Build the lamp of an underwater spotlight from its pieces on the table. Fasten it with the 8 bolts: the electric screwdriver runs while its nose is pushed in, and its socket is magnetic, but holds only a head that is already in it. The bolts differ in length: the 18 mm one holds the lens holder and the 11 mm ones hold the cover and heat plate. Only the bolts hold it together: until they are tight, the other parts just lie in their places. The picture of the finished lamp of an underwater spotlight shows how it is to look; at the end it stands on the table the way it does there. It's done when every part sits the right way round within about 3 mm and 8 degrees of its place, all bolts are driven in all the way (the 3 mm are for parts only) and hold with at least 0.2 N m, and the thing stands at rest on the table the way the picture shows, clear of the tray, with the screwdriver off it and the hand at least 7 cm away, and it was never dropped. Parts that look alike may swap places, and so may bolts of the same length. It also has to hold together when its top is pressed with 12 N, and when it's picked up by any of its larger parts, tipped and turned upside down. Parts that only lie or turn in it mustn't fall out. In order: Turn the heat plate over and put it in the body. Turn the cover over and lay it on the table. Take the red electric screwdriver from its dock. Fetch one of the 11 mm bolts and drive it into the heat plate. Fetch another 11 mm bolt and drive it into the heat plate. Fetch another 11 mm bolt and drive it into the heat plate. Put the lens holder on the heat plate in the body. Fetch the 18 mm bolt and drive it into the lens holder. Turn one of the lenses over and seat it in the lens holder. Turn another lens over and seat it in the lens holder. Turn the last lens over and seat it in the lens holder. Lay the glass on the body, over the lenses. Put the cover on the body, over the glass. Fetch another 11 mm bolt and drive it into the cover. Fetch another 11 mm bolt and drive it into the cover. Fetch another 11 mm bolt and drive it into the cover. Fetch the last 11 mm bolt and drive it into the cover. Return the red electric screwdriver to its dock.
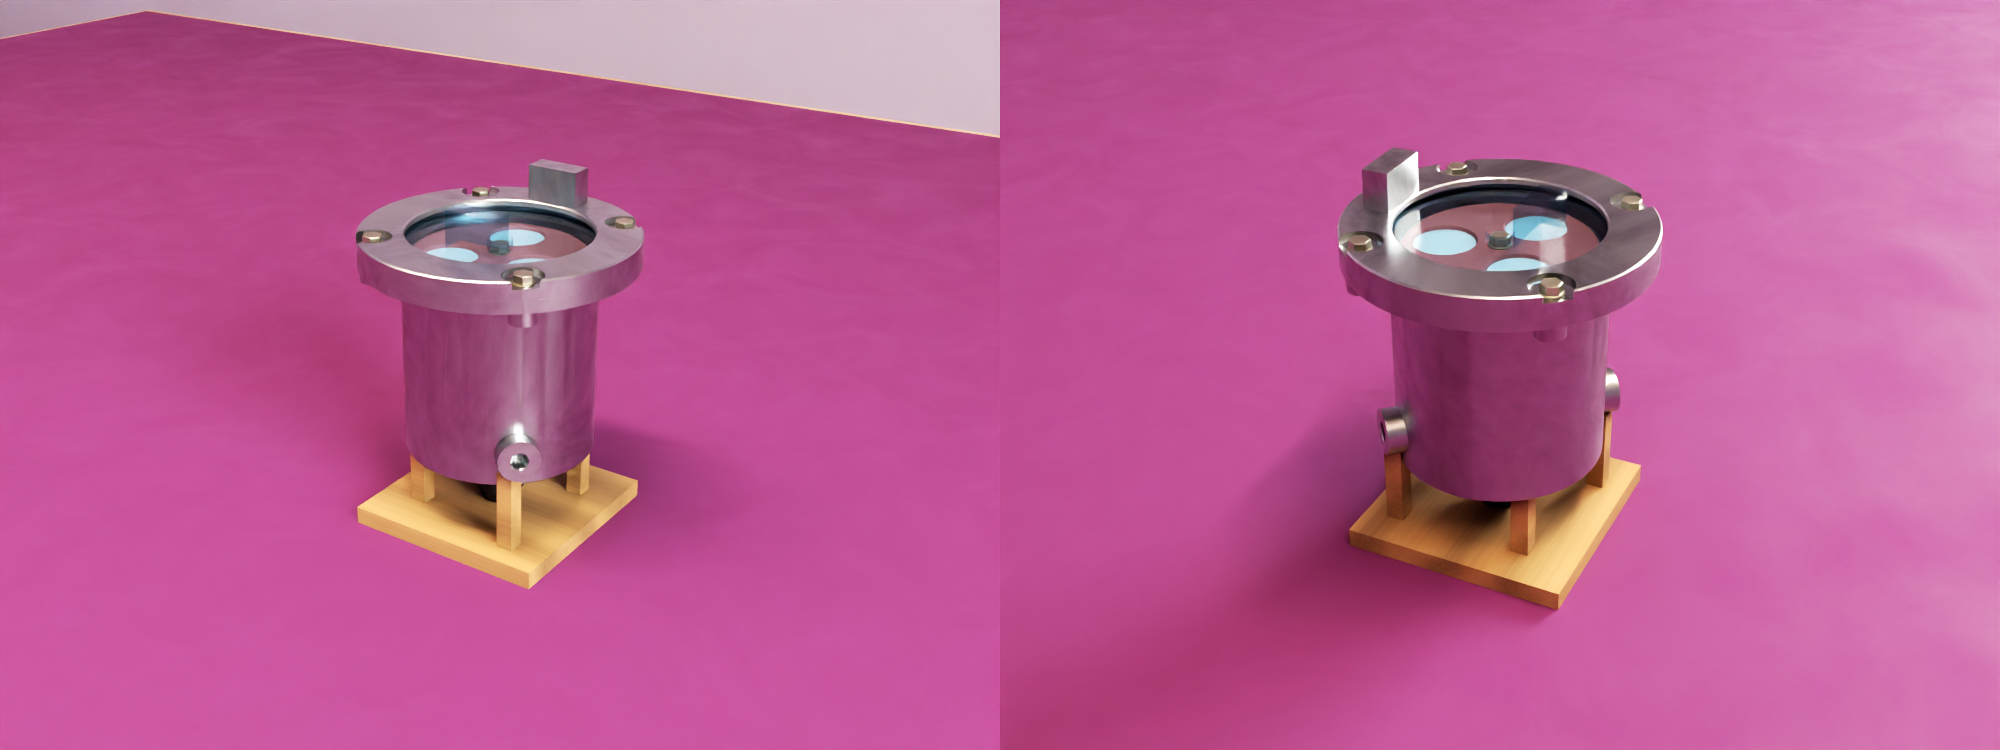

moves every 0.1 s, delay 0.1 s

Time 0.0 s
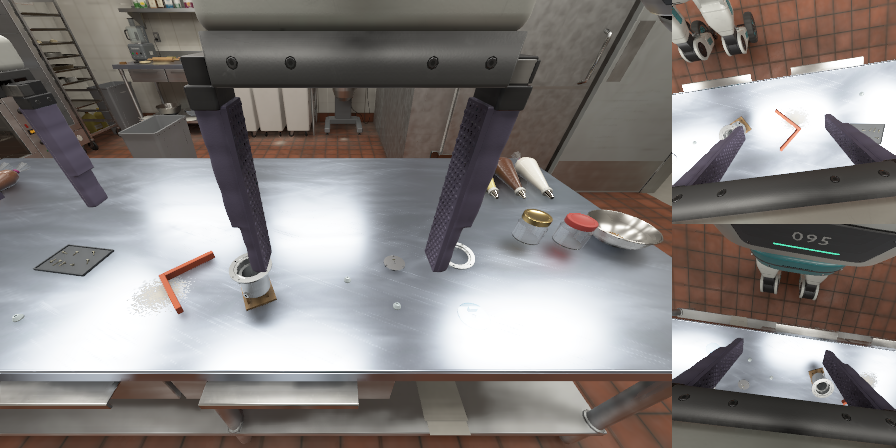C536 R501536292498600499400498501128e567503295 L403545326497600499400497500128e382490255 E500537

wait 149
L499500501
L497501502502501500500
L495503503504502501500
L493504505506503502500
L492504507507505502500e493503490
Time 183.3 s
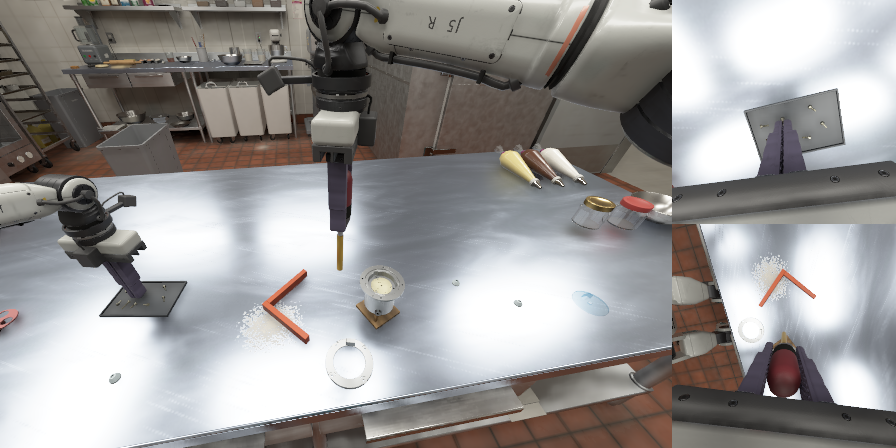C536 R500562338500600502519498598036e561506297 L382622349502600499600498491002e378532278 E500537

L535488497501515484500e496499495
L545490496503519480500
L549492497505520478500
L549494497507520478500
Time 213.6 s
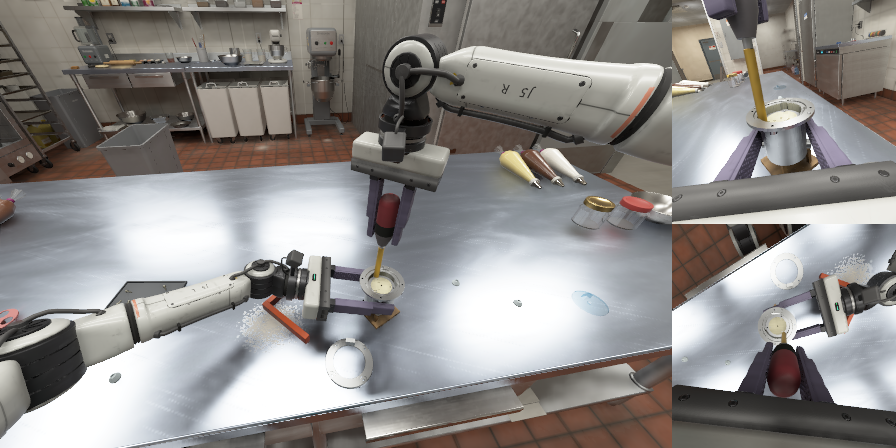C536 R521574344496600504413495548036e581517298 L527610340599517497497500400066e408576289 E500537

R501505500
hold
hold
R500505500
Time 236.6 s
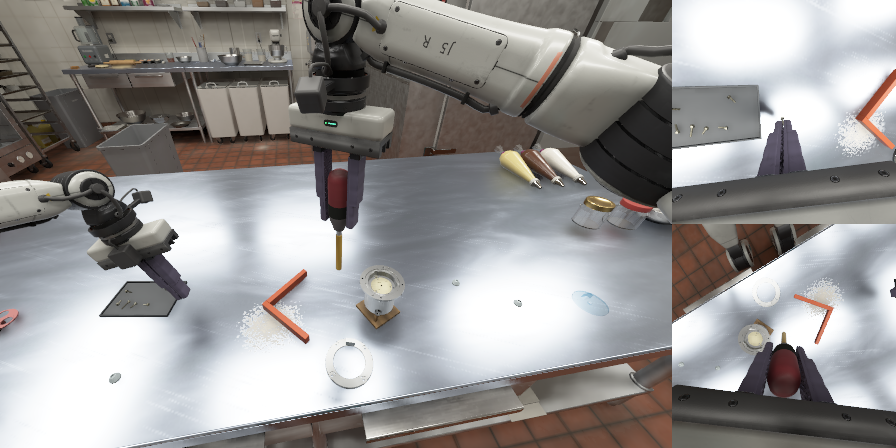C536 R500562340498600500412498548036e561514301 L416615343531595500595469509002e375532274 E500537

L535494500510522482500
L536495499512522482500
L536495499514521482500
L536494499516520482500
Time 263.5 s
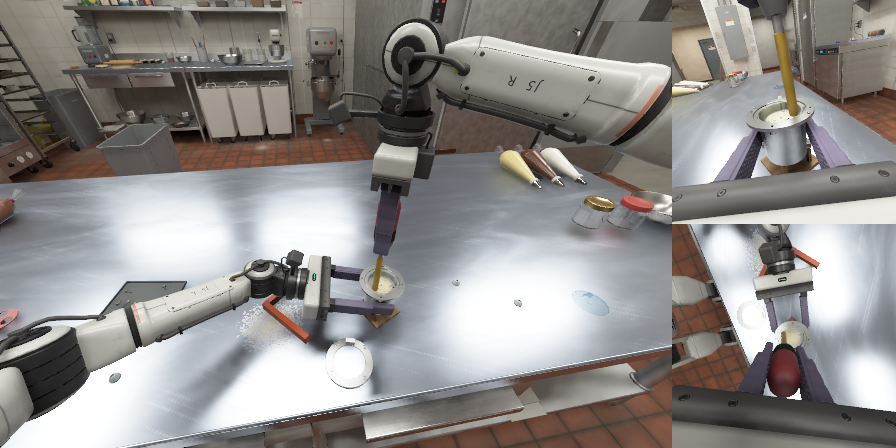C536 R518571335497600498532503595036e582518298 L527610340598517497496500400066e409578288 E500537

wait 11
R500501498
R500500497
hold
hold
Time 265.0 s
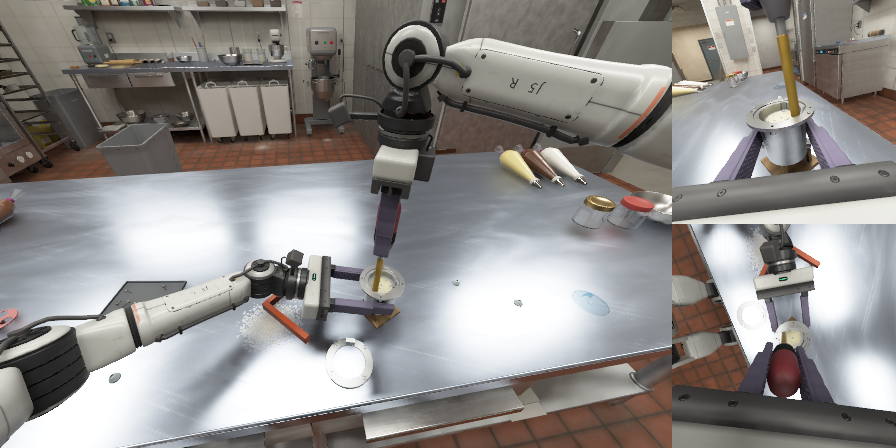C536 R518572334497600499532502595036e582518297 L527610340598517497496500400066e409578288 E500537

R500499500
R500499501
hold
hold
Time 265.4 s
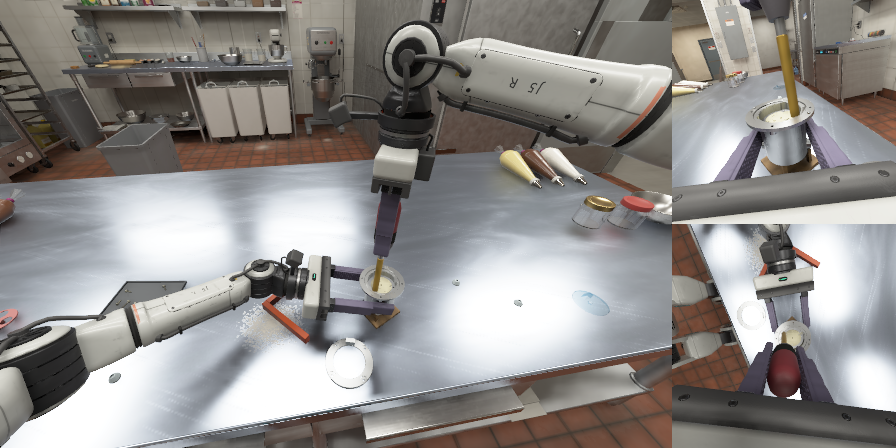C536 R519572334496600498532503595036e582518297 L527610340599517496496500400066e409578288 E500537

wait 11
R500500500
R499502499
R499505499
R500506499
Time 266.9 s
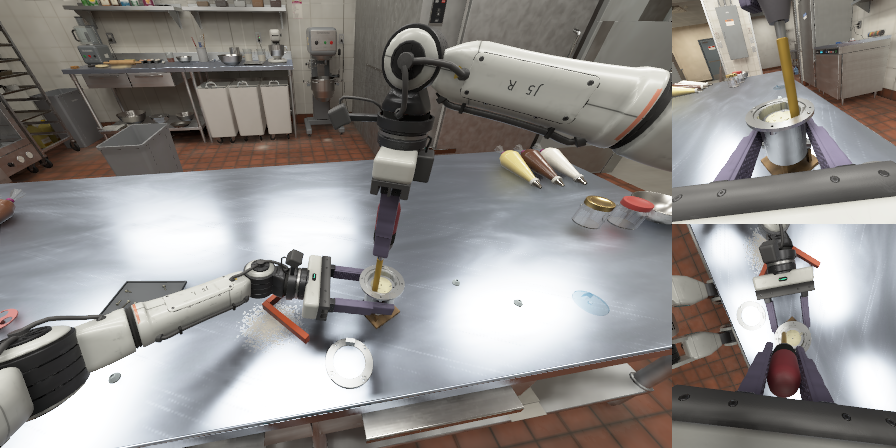C536 R518573334497600499532502595036e582518298 L527610340599517497496500400066e409578288 E500537

R500506500
R500506500
R499505500
R500505500
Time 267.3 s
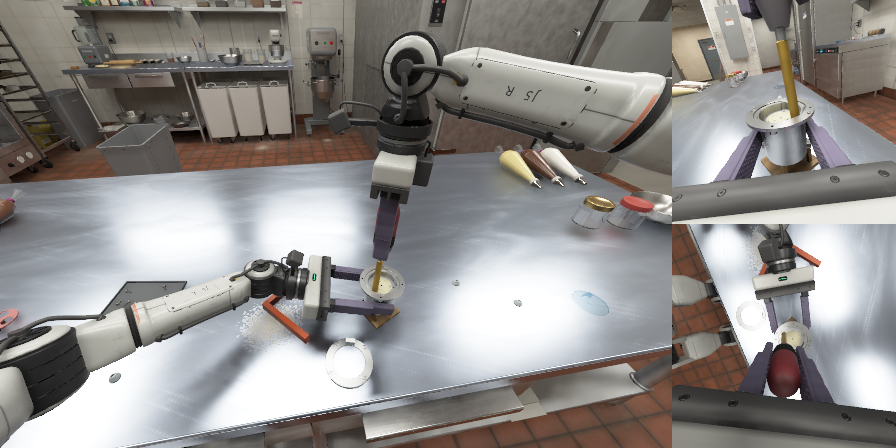C536 R518574334497600499532502595036e582519298 L527610340598517497496500400066e409578288 E500537

hold
R500505500
R500506500
hold
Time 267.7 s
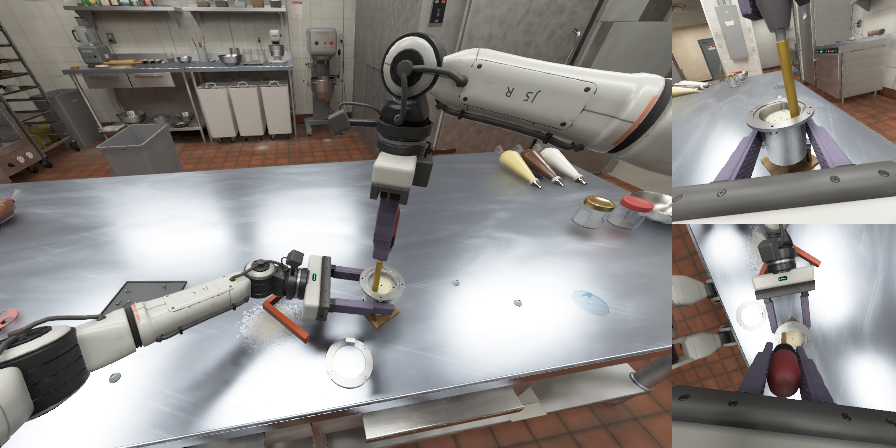C536 R518574334497600499532502595036e582519298 L527610340598517497496500400066e409578288 E500537

hold
hold
hold
R500506500
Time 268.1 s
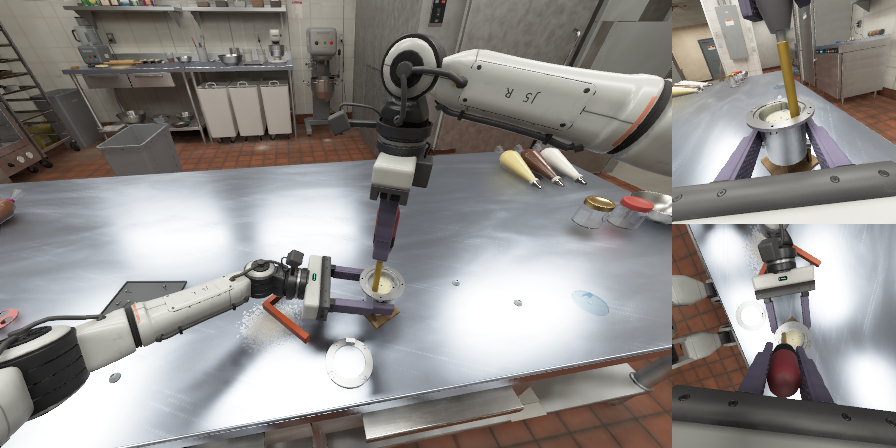C536 R518574334497600499532502595036e582519298 L527610340598517497496500400066e409578288 E500537

hold
hold
hold
hold
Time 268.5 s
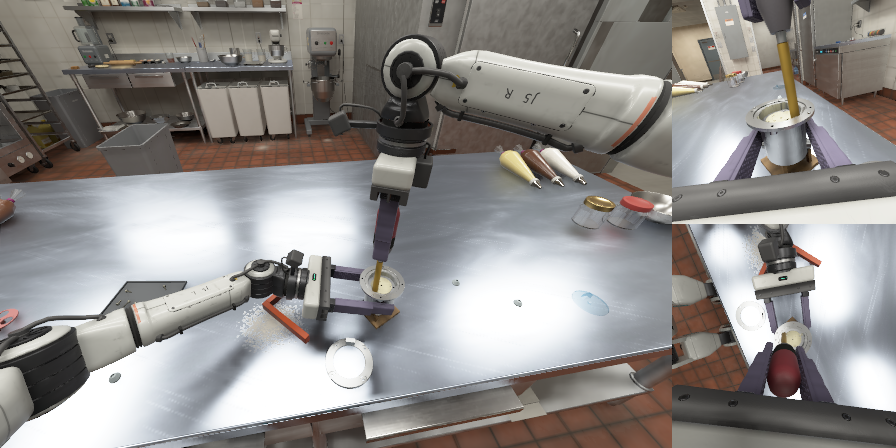C536 R518574334497600499532502595036e582519298 L527610340598517496496500400066e409578288 E500537

hold
hold
R499506500
hold
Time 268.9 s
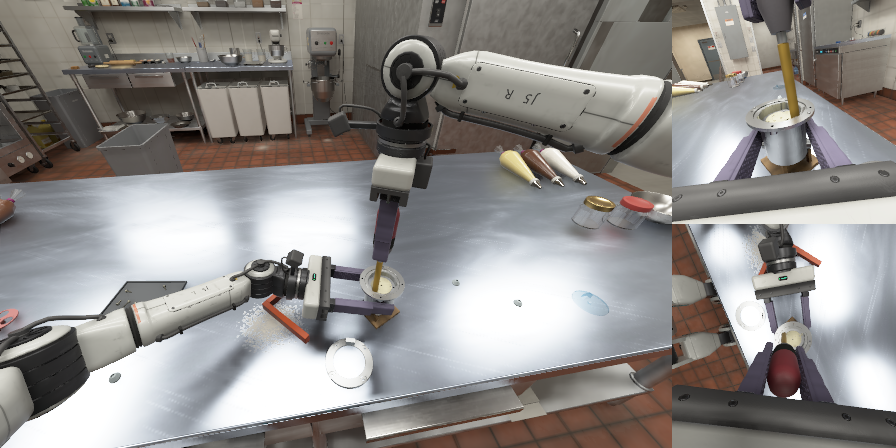C536 R518575334497600499532502595036e582519298 L527610340598517496496500400066e409578288 E500537

hold
hold
hold
R500506500
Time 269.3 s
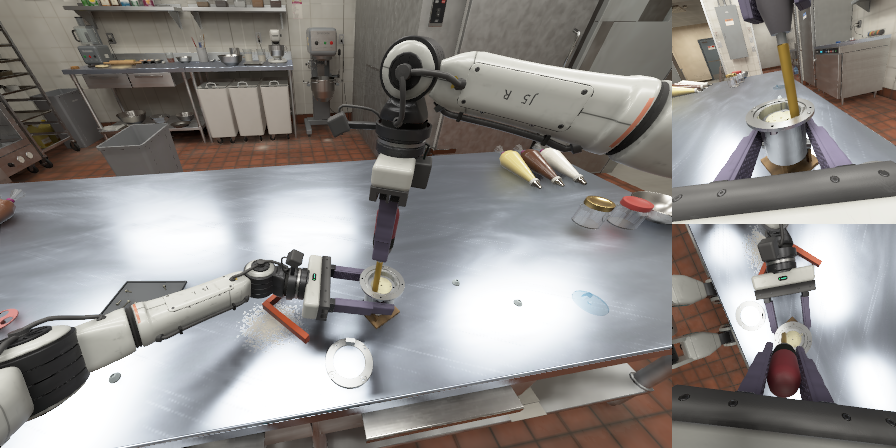C536 R518575334497600498532502595036e582519298 L527610340598517496496500400066e409578288 E500537

hold
hold
hold
hold
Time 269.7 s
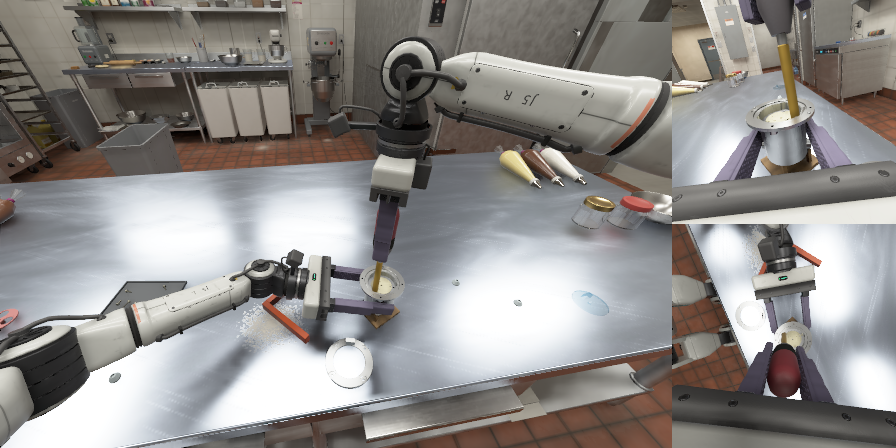C536 R518575334497600498532503595036e582520298 L527610340598517496496500400066e409578288 E500537

R500506500
R500506500
hold
hold
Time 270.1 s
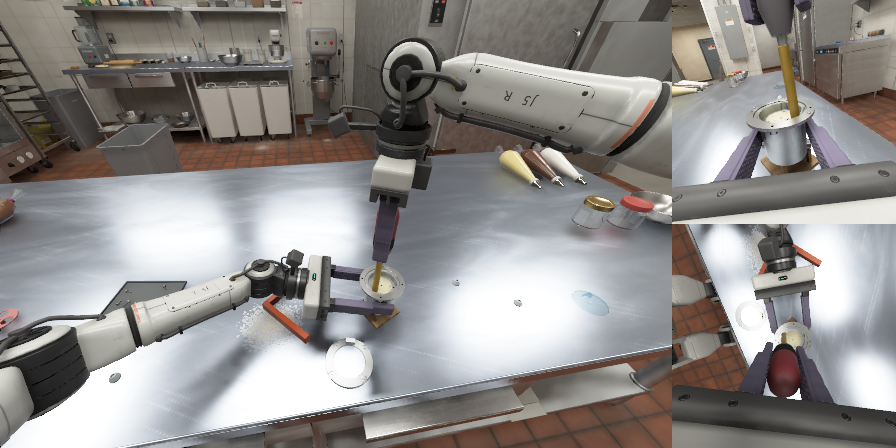C536 R518575334497600499532502595036e582520298 L527610340598517496496500400066e409578288 E500537

hold
R500506500
hold
hold
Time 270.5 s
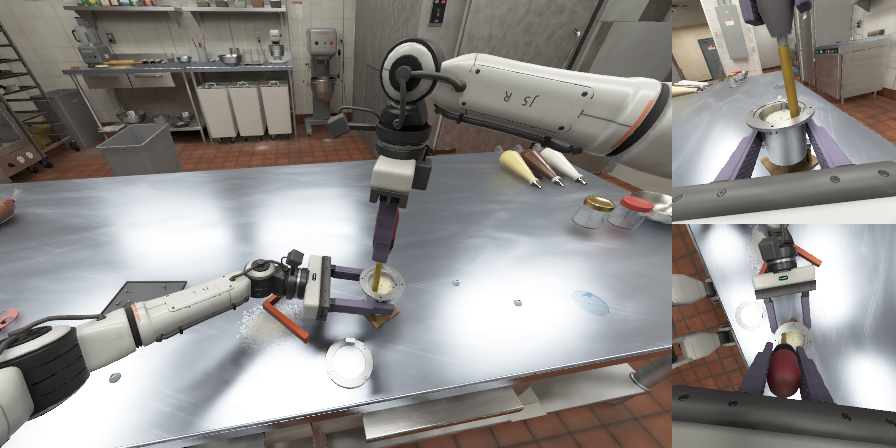C536 R518575334497600499531502595036e582520298 L527610340598517496496500400066e409578288 E500537

R500506500
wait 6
R500505500
hold
R500506500
hold
hold
hold
R500505500
hold
hold
R500506500
hold
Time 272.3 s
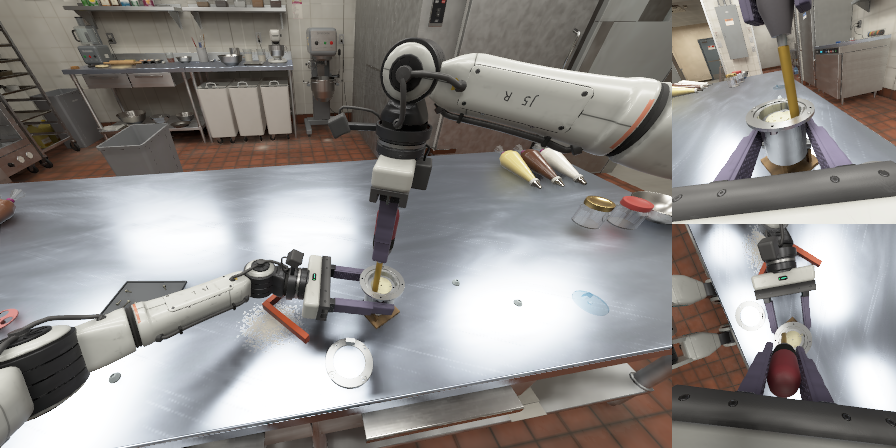C536 R518575334497600499532502595036e582520298 L527610340598517496496500400066e409578288 E500537

hold
hold
hold
hold
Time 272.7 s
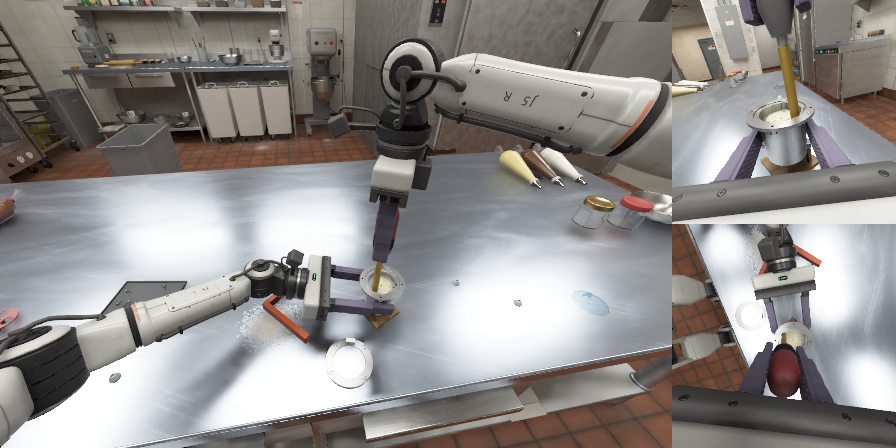C536 R518575334497600499532502595036e582520298 L527610340598517496496500400066e409578288 E500537

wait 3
Re497539508
Le500499500
R500506500
hold
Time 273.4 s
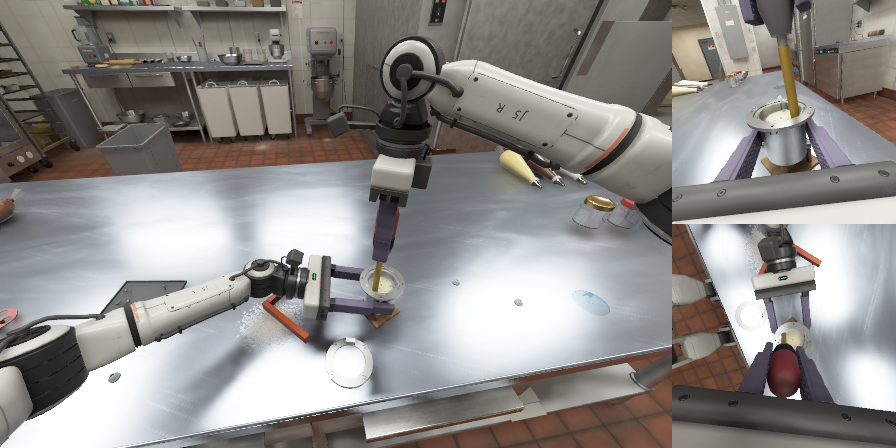C536 R518575334497600498532503595036e581529300 L527610340598517496496500400066e408579288 E500537

hold
hold
hold
hold
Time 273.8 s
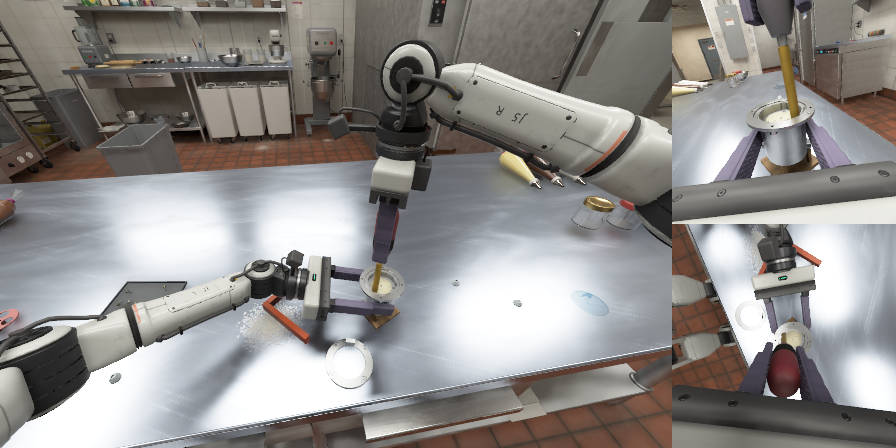C536 R518576334497600499532502595036e582528300 L527610340598517496496500400066e409579288 E500537

hold
R500504500
R500501500500497500500 L499502500
R500498500500495500500 L499504500
R500497501e500493499 L499507500
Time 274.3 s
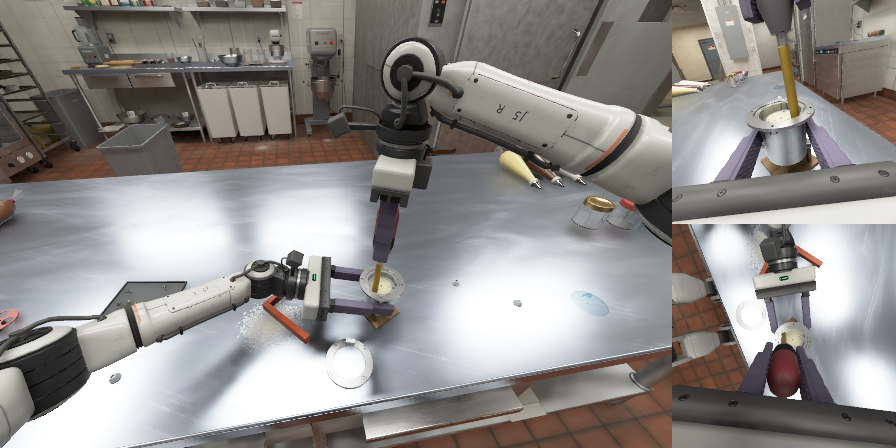C536 R518575334497600499529502596036e582528300 L527610340599517496496500400066e409579288 E500537

R500497501e501490498 L499509500
R500495500500499500500
R500493500e500490498
R500494501
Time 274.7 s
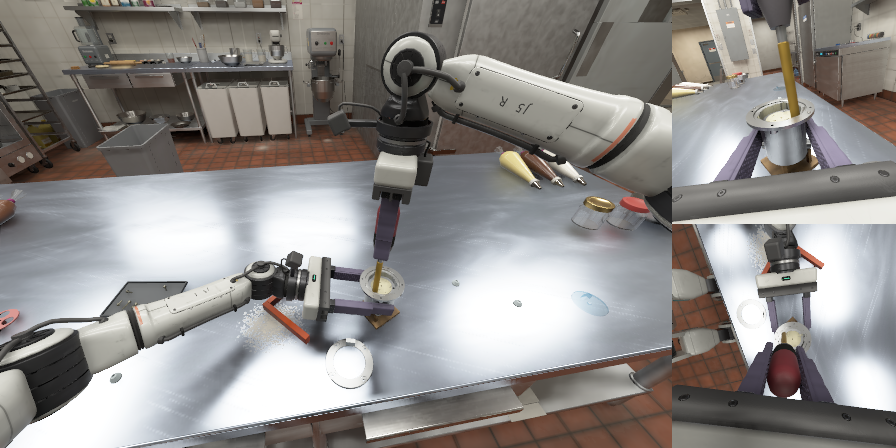C536 R518574334497600499527502596036e582526300 L527610340599516496496500400066e409579288 E500537

R500495501e500491498
hold
hold
hold
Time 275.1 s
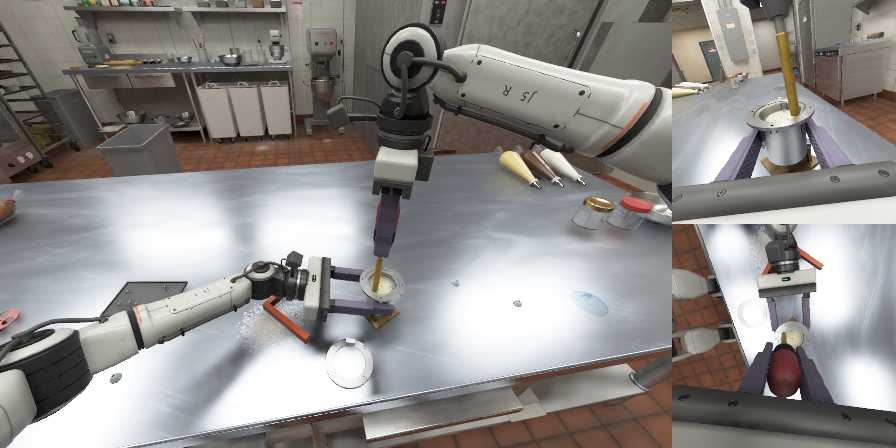C536 R518572335497600499527502596036e582522299 L527611340599516496496500400066e409579288 E500537

hold
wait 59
R500497501 L499509500499499501520
R500490501 L499504500
R499483500e497489498 L500501500
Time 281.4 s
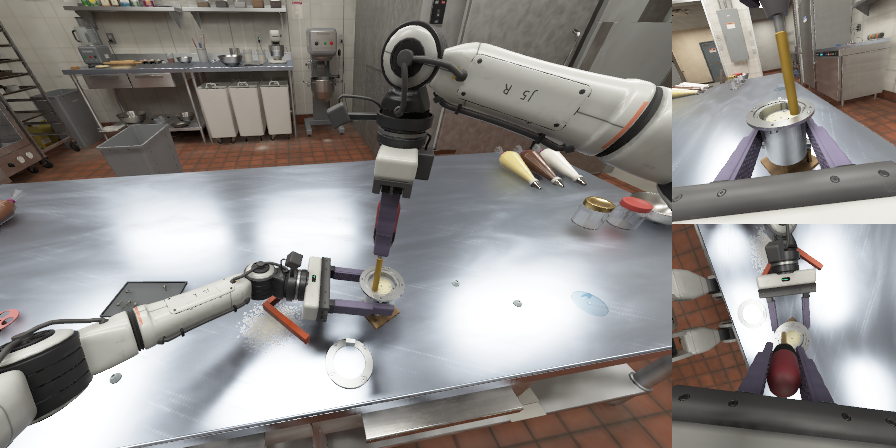C536 R518571335497600498527502596036e581522299 L527610340599515496496500400066e409580288 E500537

R497477499e495481496 L500500500
R491478501e489479497 L497499500
R480486503501500499500 L491499500
R472494506502500499500 L484498500
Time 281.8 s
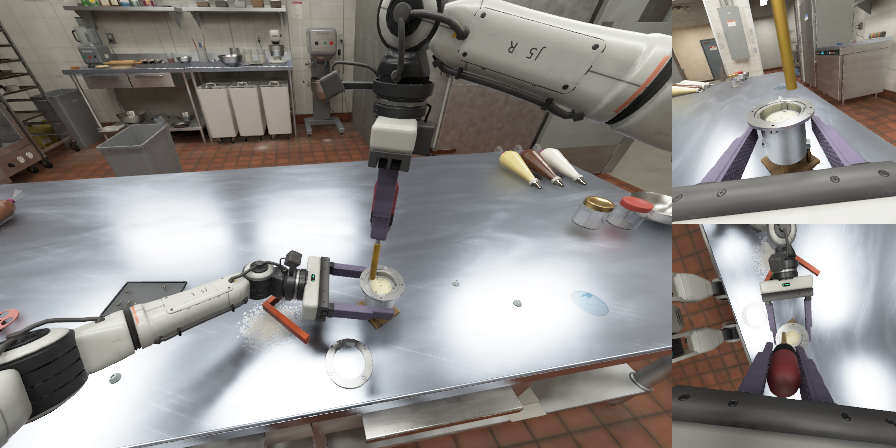C536 R515563335497600499527502596036e578515298 L525610340599516497497499400086e408579288 E500537

R468498508503500499500 L475496499
R471498507 L470494499
R478499505502500499500 L470494500
R487499503 L473496501501501501460e483491495
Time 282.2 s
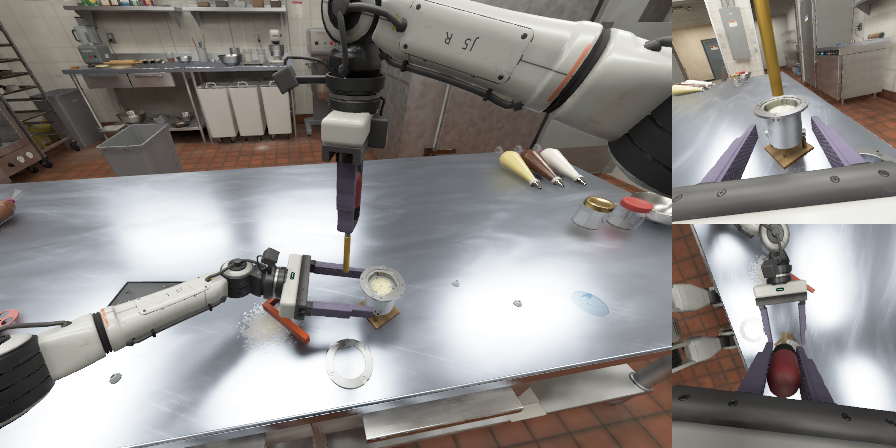C536 R502562338499600501527499596036e565513300 L514608340599516498498499400086e401577285 E500537

R495499501 L478497501503501502460
L476499501505501504460
L466500501507502506500
R500499500 L456501502509503508460
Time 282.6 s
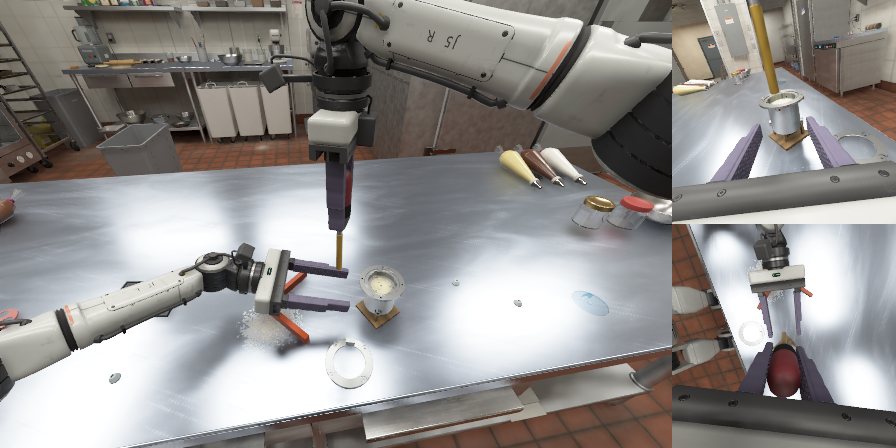C536 R500561338499600502527498596036e561512300 L503607340598521497496505400060e394573282 E500537

L452500502511503509460
L451500502512504510500
L449500503512505511500e481478492
L448500504512506512500
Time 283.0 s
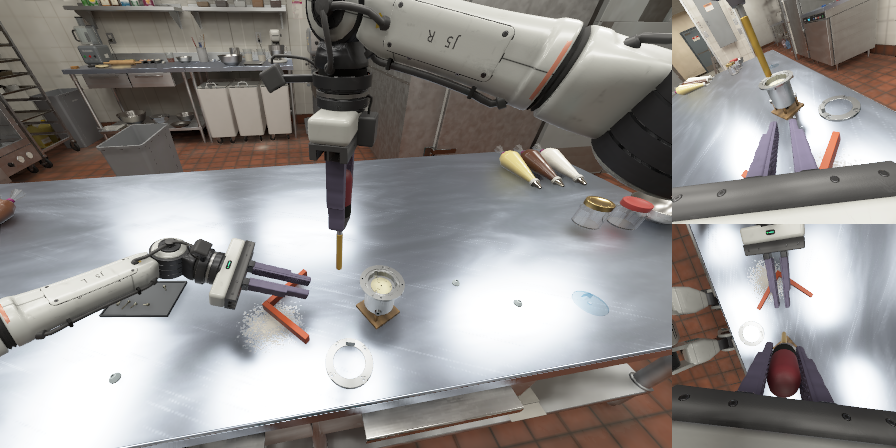C536 R500561338499600502527498596036e561512300 L481607341593536497489521403009e384566277 E500537

L449500503512506513500
L449502502512507514500
L449503502513508514500
L448503502513509515500
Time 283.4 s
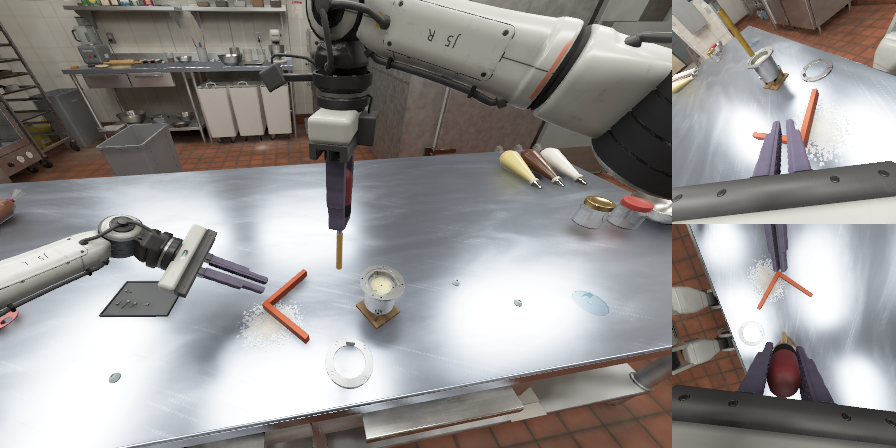C536 R500561338499600502527498596036e561512300 L458607343584554497474535410009e377557273 E500537

L448503502512510516500
L448504503512511517500
L447505503512512517500e496485498
L446506502512514518500
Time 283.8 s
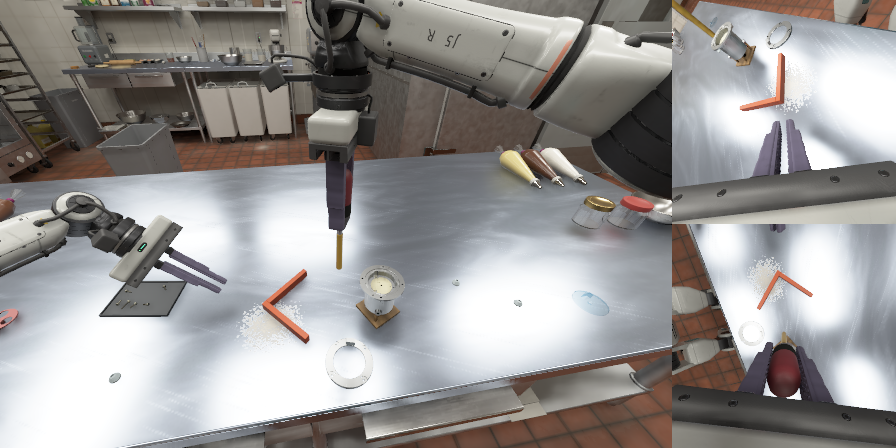C536 R500561338499600502527498596036e561512300 L435609344568573498452543424009e373551270 E500537

L446507501511515519500
L446508501510516520500
L445507502509517520500
R500499500 L445506502508517521500
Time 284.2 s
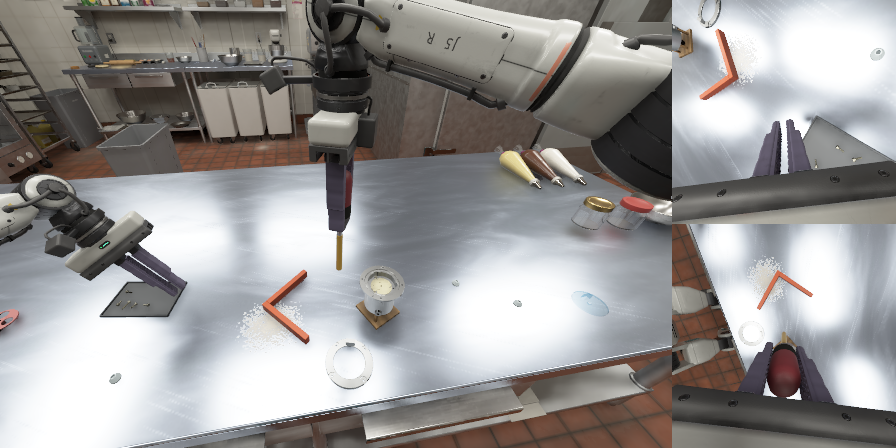C536 R500562338499600502527498596036e561513300 L410612345544590498424536446009e372547269 E500537

L446506503507518521500
L450507503506518520500
L455507503504517519500
L461507502502515516500
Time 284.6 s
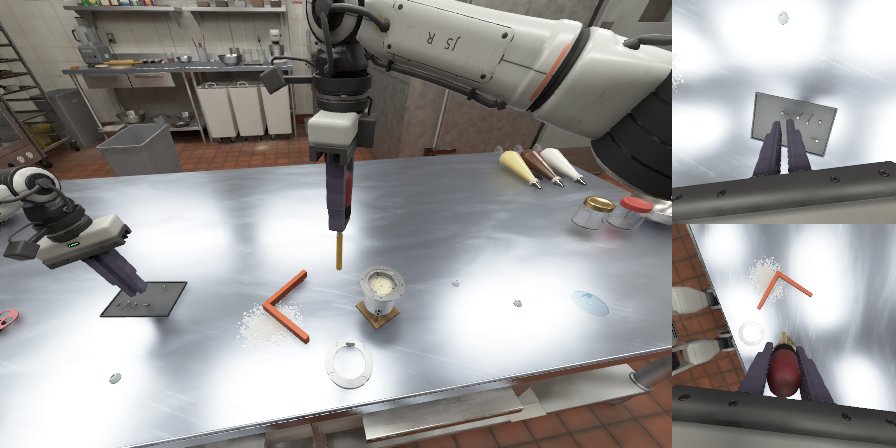C536 R500562338499600502527498596036e561513300 L387615345515599500405514472009e372544269 E500537

L469509501501512513500
L478511501501508510500
L490511501
L498509501e501499501
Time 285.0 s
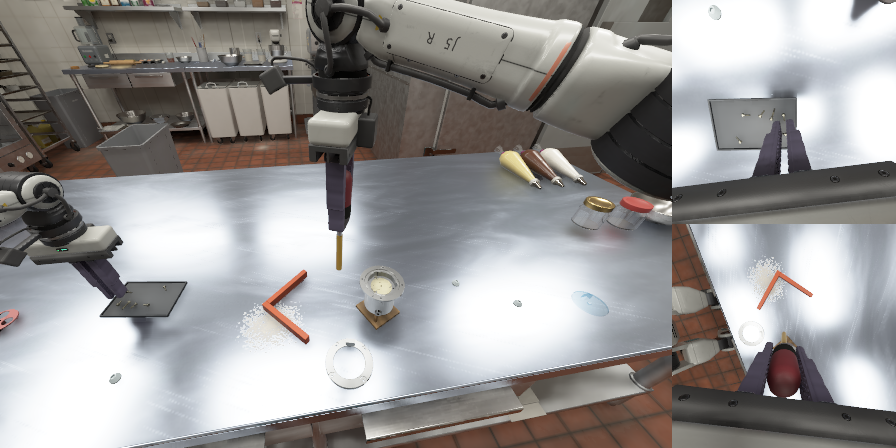C536 R500562338499600502527498596036e561513300 L375619346497600501401497488009e372544270 E500537

hold
L501501500
L501500500
hold
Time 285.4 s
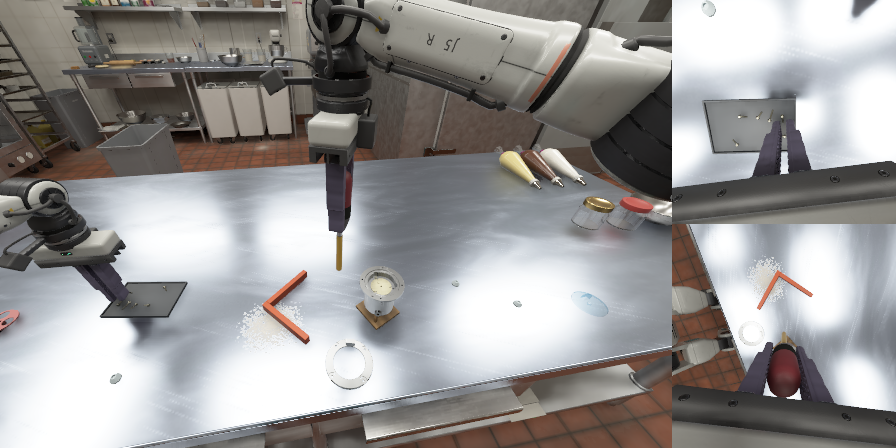C536 R500562338499600502527498596036e561513300 L375622346497600501401497487009e372544271 E500537

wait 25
L500503500
L500505500
L500505500500501500500
L500504500
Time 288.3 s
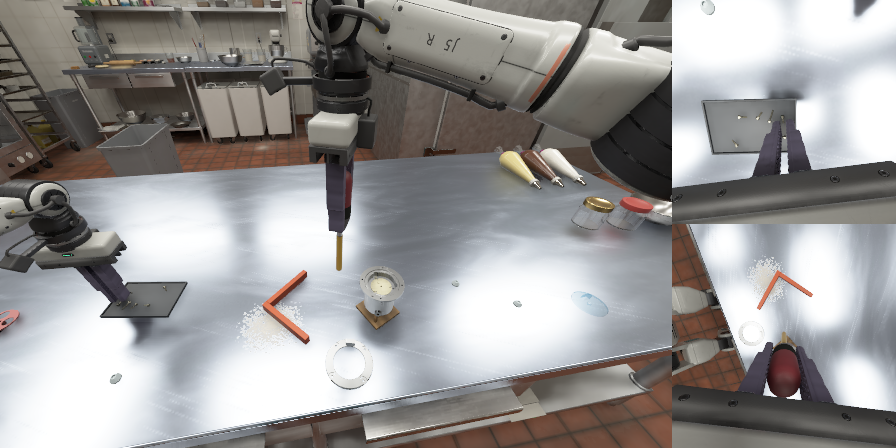C536 R500562338499600502527498596036e561513300 L375622346497600501401497487009e372545271 E500537

L500504499
L500503499
hold
hold
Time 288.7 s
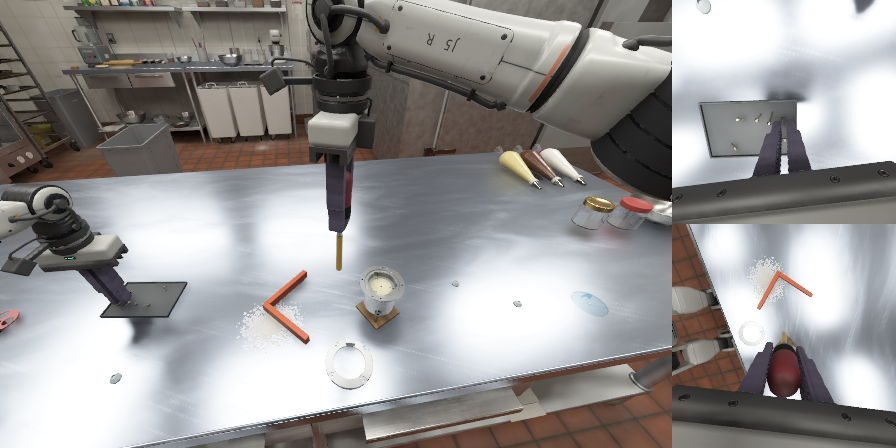C536 R500562338499600502527498596036e561513300 L375624346497600501401497488009e373545271 E500537

L500500500500500500491
hold
hold
hold
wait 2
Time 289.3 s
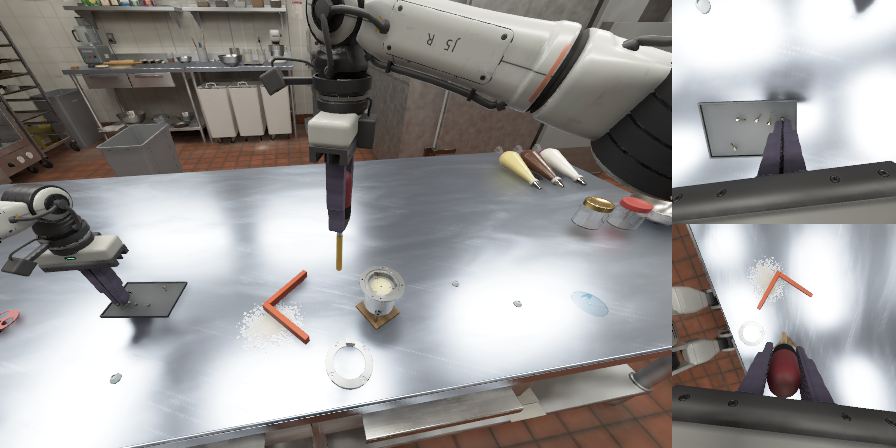C536 R500562338499600502527498596036e561513300 L375624346497600501401497488002e373545271 E500537

hold
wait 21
L500496500
L500490501
L508487500500496496500
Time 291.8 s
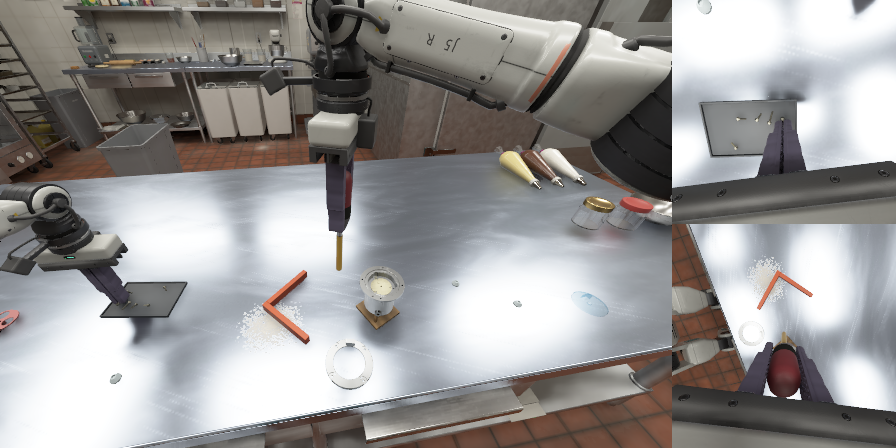C536 R500562338499600502527498596036e561513300 L375623346497600501401497488002e373545271 E500537

L521487498499492492500
L532489498498487487500
L541491499497483482500
L548493499496481480500
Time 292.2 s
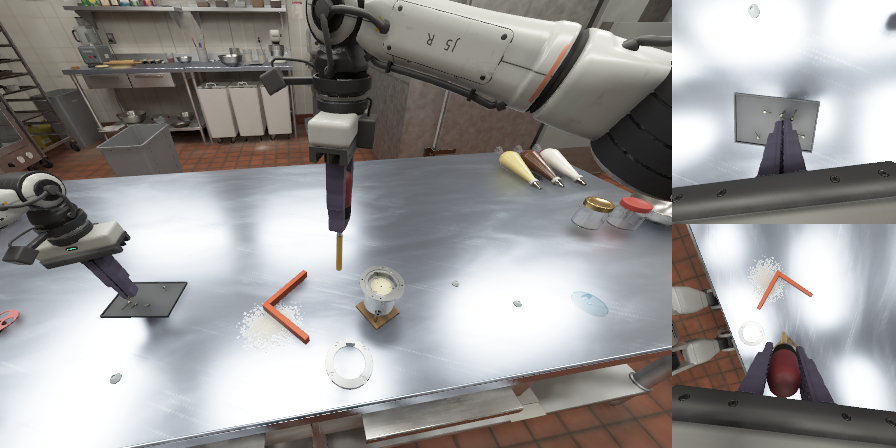C536 R500562338499600502527498596036e561513300 L386618346512599500405512473002e372544270 E500537

L552493497494481479500
L553492496492481478500
L552492496491482478500
L552493497490482479500e500506499
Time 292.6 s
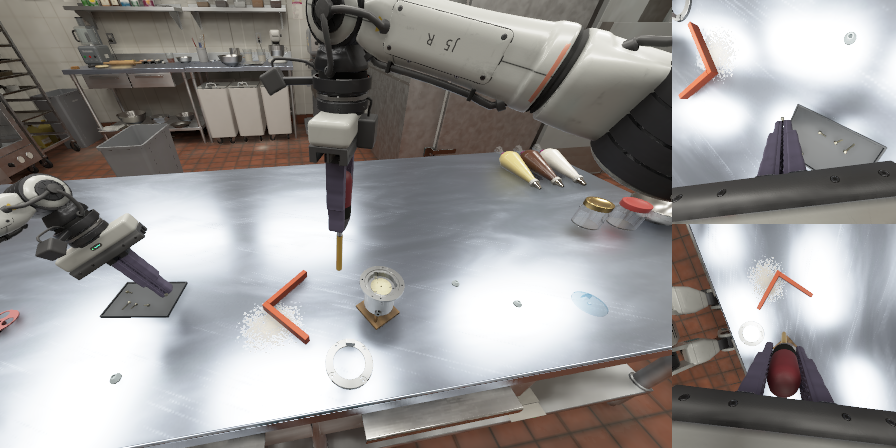C536 R500562338499600502527498596036e561513300 L409614345543590498424535444002e372547270 E500537

L553492498489483479500
L553492498488484480500
L553494497486486481500
L552495497486487481500
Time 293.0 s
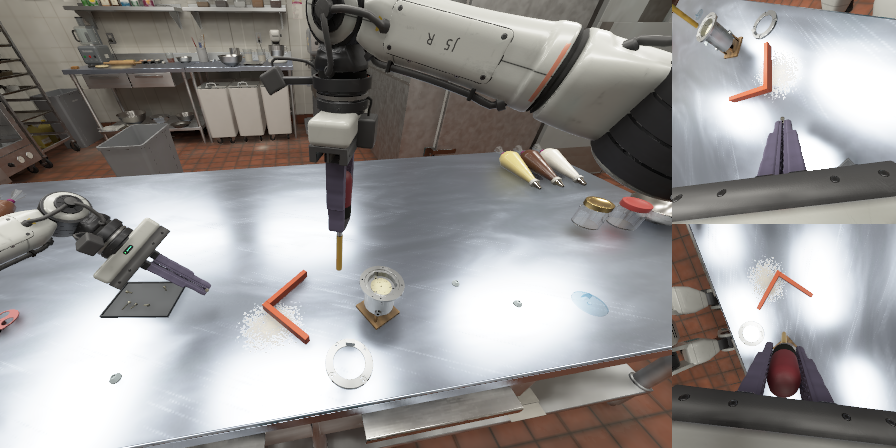C536 R500562338499600502527498596036e561513300 L432611344569573498454541421002e373551270 E500537

L552495497486488482500
L551495497486490483500
L551495496485491484500e508513506
L550496496485492485500
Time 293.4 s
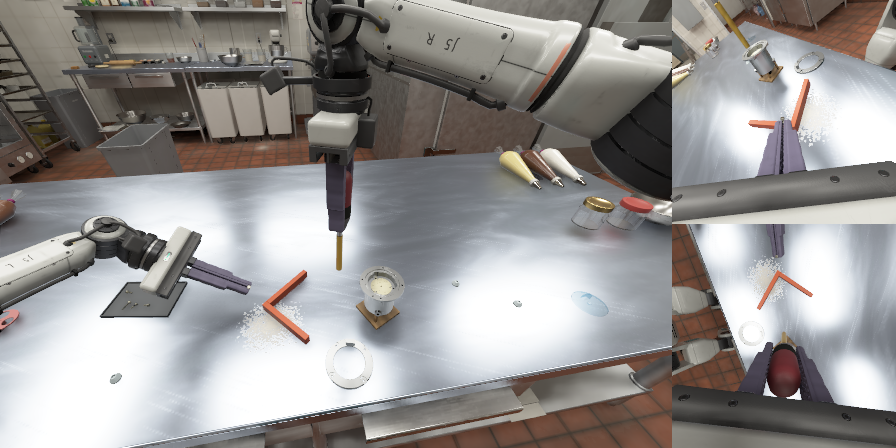C536 R500562338499600502527498596036e561513300 L455609342586551497478530407002e376557271 E500537

L548497496486493486500
L548497496487494487500
L548498498487495488500
L545500499489496490500
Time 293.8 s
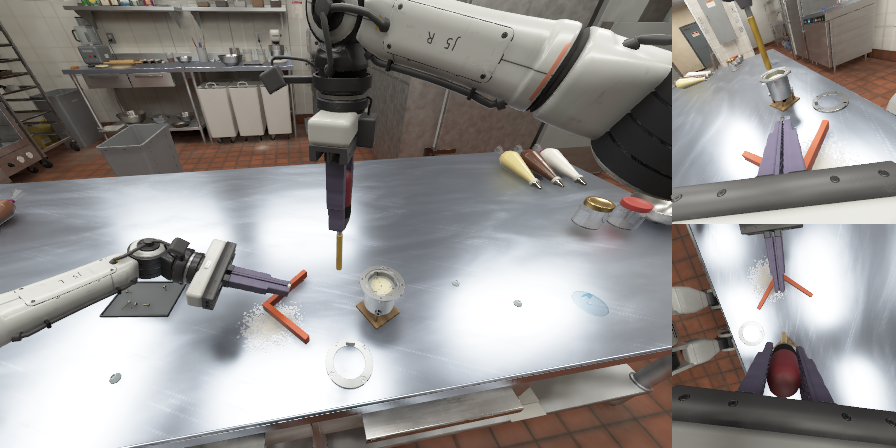C536 R500562338499600502527498596036e561513300 L477607341595531496492512401002e381564275 E500537

L539501499491497493500e515512510
L532501499494498495500
L525502500497499497500
L519503500
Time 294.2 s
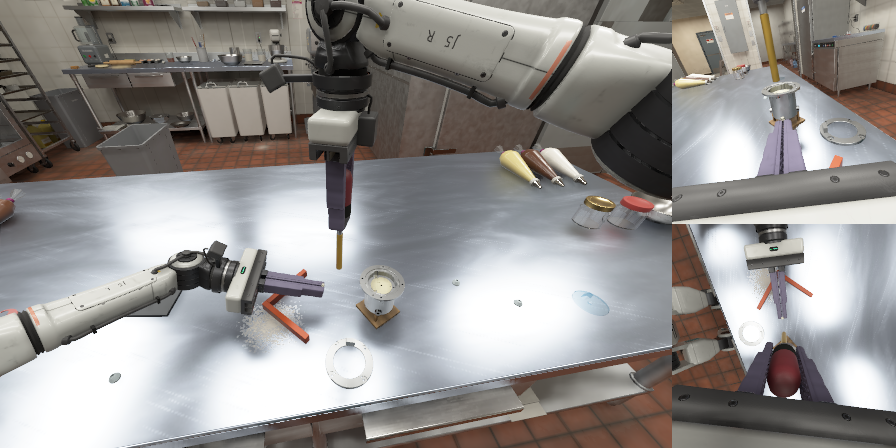C536 R500561338499600502527498596036e561512300 L493607340598521497497500400002e388570279 E500537

L513503500
L509503499500500500500
L507502499
L504501500
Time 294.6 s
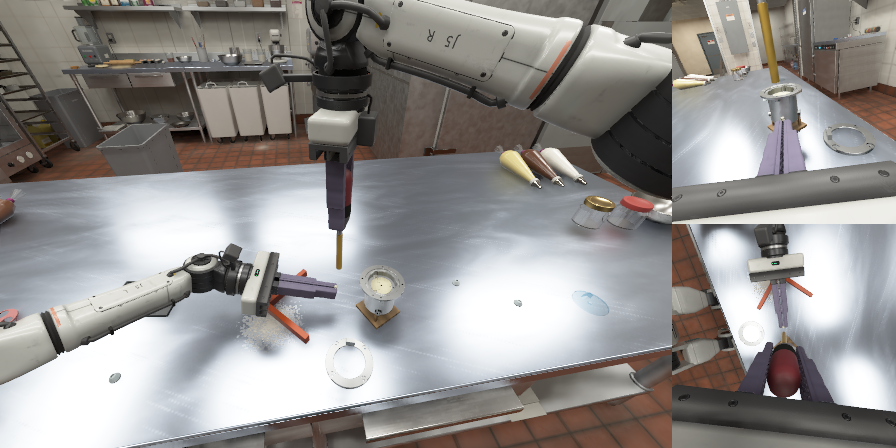C536 R500561338499600502527498596036e561512300 L499609340598520497497499400002e391572281 E500537

hold
L500500500
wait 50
R500501500
R499507500
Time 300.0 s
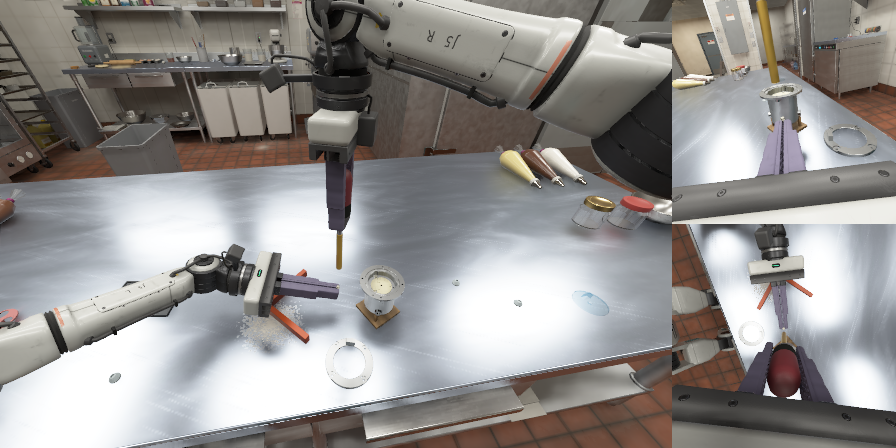C536 R500561338499600502527498596036e561512300 L499609340598520497497499400002e392572281 E500537

R499515499
R498522500
R498523500
R499519499
